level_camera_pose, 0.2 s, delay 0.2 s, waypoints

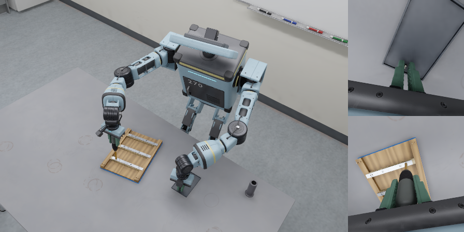R -222 1282 1092, 0 100 0, -88 0 47, 31. L 132 1436 928, 0 100 0, 93 0 -36, 9. Base. Camera 2212, 5 70 71, 100 -7 0
R444821523500600500412500547031 L533859482500600500593500464009 B500500500

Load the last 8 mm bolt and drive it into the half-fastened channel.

R444820523501600500412501547000 L533859482500600500593500464010
